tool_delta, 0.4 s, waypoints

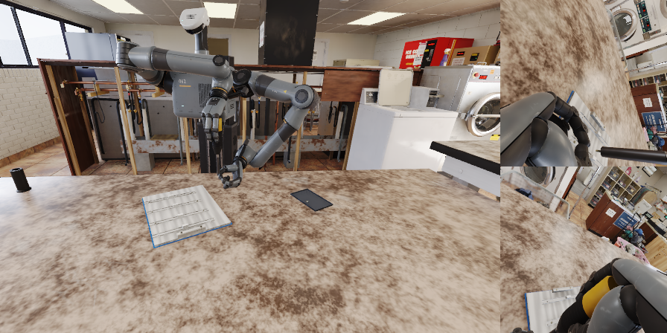R -111 218 796, 1 100 -4, -29 -4 -96, 27, tips 17 27 123, 26 71 125, 6 70 124, -14 42 56. L -109 385 794, -79 -3 -61, -48 -58 66, 0, tips 18 -40 107, 24 -49 108, 6 -44 70, -13 -41 62. Base. Camera 1245, 1 38 92, 100 -2 0

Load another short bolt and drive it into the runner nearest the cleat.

R500500499500500500485t505534486i500483495m499484494r500500500 L500500500t501498499i500501499m500500501r500500500
